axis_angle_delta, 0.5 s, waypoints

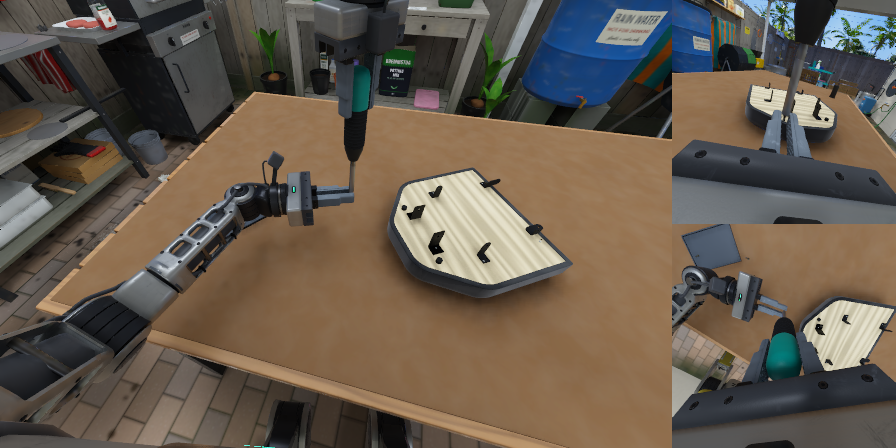R 508 1 303, 0 1 -100, 69 -72 0, 35. L 506 8 117, 17 -98 0, -98 -17 0, 9. Base. Head 4 50. Camera 117 5 486, 64 4 -77, 7 -100 0

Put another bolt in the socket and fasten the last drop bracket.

right position: -0.1 -0.2 0.2; rotation: -0.07 -0.02 1.00 1.5; gripper: 2.5
left position: -0.3 1.9 -0.2; rotation: 0.83 0.55 -0.01 1.1; gripper: 1.0
base: 0.0 0.0 0.0
head: -0.1 0.0
